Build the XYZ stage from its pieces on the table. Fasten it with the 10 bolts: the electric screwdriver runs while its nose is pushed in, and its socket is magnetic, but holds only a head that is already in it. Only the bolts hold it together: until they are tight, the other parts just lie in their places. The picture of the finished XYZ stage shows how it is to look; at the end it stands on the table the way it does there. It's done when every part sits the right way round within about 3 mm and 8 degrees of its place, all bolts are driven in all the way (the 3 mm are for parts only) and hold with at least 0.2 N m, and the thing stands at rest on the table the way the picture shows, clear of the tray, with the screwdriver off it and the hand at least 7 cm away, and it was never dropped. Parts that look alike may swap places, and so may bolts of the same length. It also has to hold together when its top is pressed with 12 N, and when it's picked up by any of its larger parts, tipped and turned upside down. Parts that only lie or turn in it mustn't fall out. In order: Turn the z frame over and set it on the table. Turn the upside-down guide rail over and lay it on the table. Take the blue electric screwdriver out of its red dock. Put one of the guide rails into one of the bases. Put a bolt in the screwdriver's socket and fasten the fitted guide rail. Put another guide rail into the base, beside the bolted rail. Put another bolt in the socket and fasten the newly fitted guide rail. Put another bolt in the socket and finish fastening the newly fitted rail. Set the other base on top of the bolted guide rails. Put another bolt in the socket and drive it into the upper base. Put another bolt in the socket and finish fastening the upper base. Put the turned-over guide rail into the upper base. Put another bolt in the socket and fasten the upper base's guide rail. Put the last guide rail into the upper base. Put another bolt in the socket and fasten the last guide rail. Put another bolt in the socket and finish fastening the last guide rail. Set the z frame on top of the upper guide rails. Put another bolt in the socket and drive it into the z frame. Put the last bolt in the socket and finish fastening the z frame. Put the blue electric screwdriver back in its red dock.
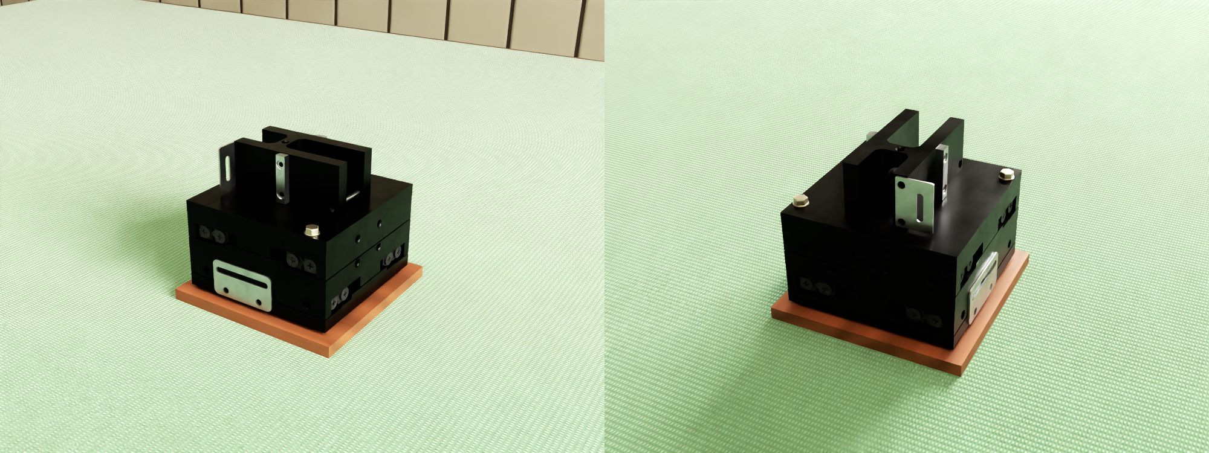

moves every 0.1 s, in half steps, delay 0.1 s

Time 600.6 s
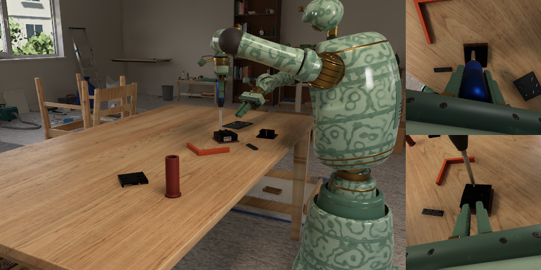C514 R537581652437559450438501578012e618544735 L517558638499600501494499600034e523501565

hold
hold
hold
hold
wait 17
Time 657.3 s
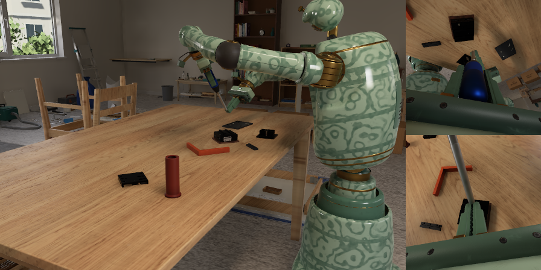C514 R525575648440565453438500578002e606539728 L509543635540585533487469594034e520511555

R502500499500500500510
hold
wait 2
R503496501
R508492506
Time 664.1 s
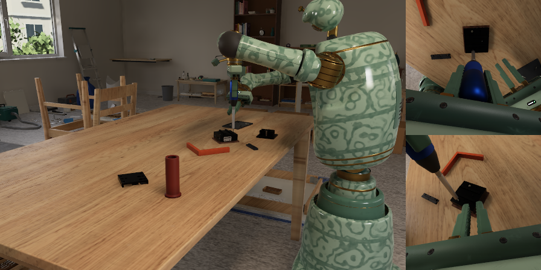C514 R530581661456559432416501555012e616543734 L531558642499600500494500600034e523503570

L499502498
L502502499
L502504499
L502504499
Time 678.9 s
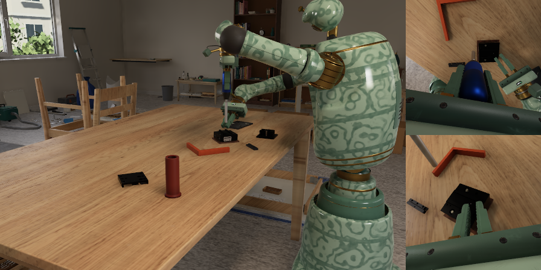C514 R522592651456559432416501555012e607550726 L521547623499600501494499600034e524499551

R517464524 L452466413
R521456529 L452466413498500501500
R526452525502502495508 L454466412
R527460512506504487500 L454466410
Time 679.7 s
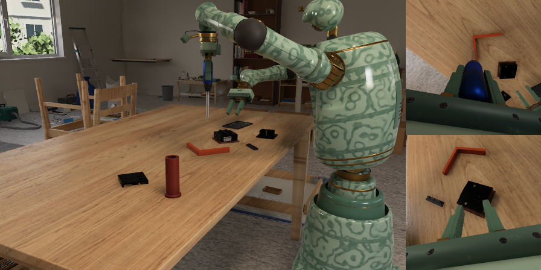C514 R532579654461570440421508561035e610537732 L502534587499600500494500600034e534496524

R535512413532528457518 L468476439
R537514413534530458500 L479482459
R538514415535530460517 L489488474
R534512416534532463500 L496494489
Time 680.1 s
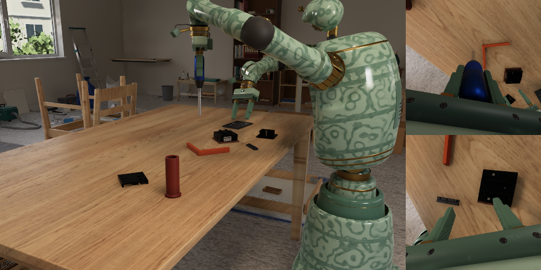C514 R539582637476590463437515577070e591524717 L495530574499600500494500600034e537495519

R533508418535532467512 L499496496
R530506428531528472500
R526504440527522480504
R519502457519514487500
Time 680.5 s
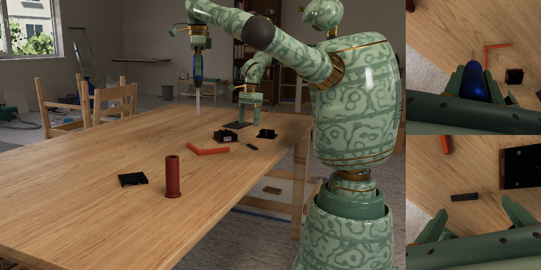C514 R545584620494599490459507591099e578516691 L494529572499600499494501600034e537495518

R514500474512508492500
R507500489505504496500
hold
hold
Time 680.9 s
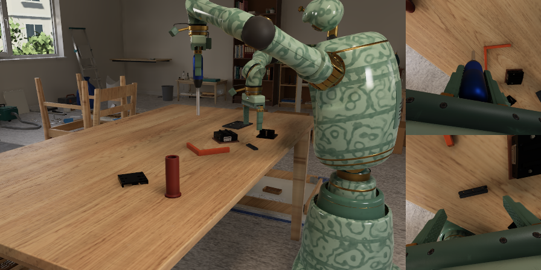C514 R548585614501600501467500594103e575515679 L494529572499600499494501600034e537495518

hold
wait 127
R502500499500500500503
R502506499
R500514500500500500493
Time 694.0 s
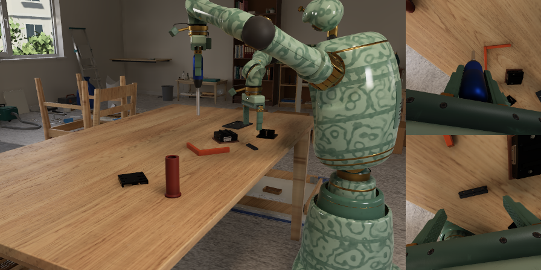C514 R548585614501600500467500594106e575515679 L494529572499600499494501600034e537495518

R500530500
R499544498
R499554498
R500556500
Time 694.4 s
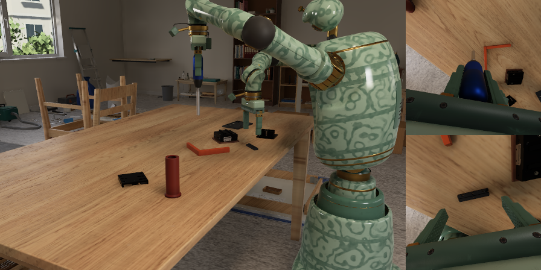C514 R548591614501600500467500594099e575519678 L494529572499600499494501600034e537495518

R499552503
R501544502498500501503
R502532499
R502522499501500502495
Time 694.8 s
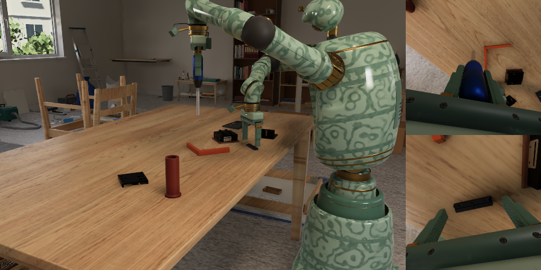C514 R547602614501600500466500594102e574526677 L494529572499600499494501600034e537495518

R502514499
R502508499
R502504499
hold
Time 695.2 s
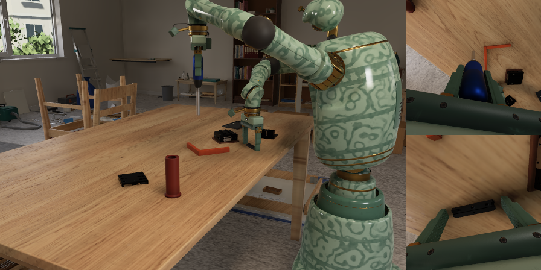C514 R547606614500600500467500594097e574528677 L494529572499600499494501600034e537495518

hold
R502498499500500500460
R502498499500500500460
R502498499500500500460
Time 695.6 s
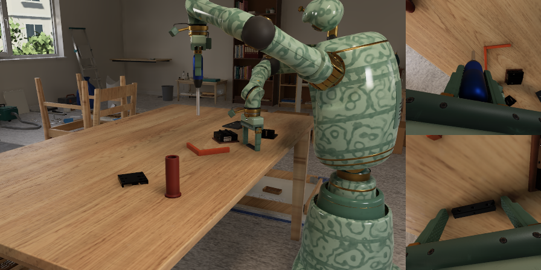C514 R547606614500600500467500594088e574528677 L494529572499600499494501600034e537495518

R500500500500500500490
R500498500500500500490
R500498500500500500490
hold
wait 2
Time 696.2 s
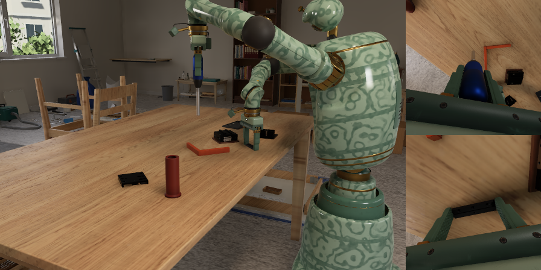C514 R547606614501600500466500594077e574528676 L494529572499600499494501600034e537495518

R503500501
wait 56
R502498499
R502496499
R502488499
R502474499
R500460500
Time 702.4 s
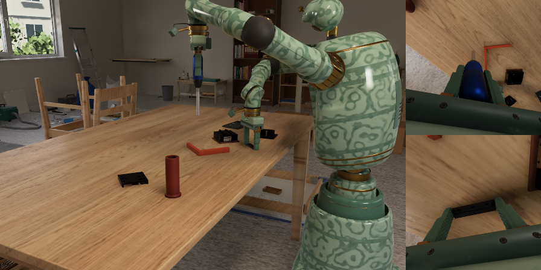C514 R548605614501600500466500594077e574527677 L494529572499600499494501600034e537495518

R499446503
R493440509
R478444523
R459454535
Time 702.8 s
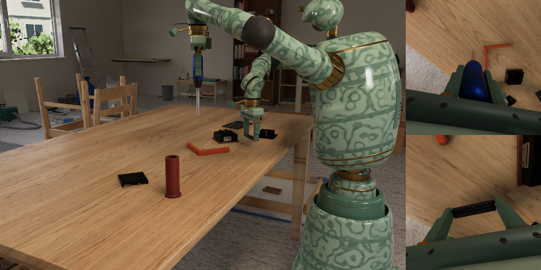C514 R547595614500600500466500594077e574521678 L494529572499600499494501600034e537495518

R441468550500502500500
R430476561
R427480564500502500500
R426484562
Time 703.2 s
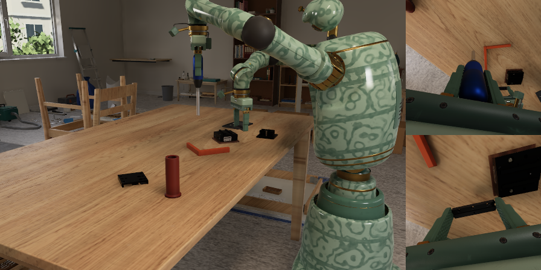C514 R535588624501600500467500594077e575517682 L494529572499600499494501600034e537495518

R432488560501502502500
R440494553
R453504542501502502500
R469516528
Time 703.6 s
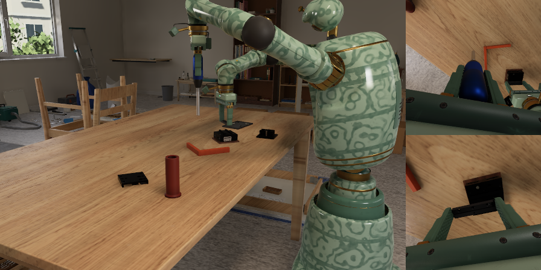C514 R521585636501600500468501595077e575517682 L494529572499600499494501600034e537495518

R484524514
R494528506
R500528500
R500522500
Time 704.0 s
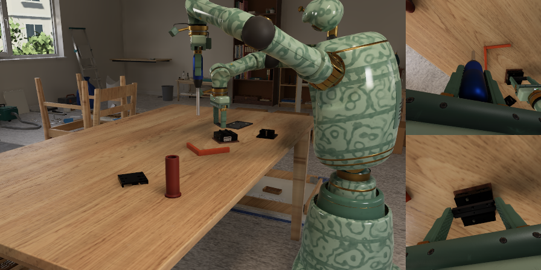C514 R516590640501600500469500595077e575521680 L494529572499600499494501600034e537495518

R502514499
R502508499
hold
hold
